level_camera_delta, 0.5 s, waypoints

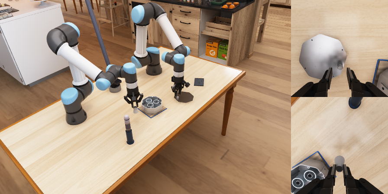R -146 966 1289, 1 100 -1, -99 1 -12, 17. L 165 1026 1485, -3 100 -2, -72 -4 -69, 36. Camera 1093, -4 58 82, 100 8 0

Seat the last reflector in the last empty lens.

R583492620501496500495 L500500500500500500500
